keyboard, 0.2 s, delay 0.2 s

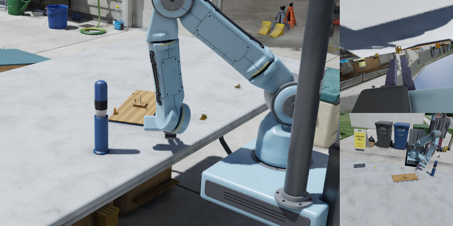R 24 642 1489, -2 53 84, -100 0 -2, 10. Base. Camera 680, 1 37 93, 100 -4 0

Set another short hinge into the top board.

> f2 w2
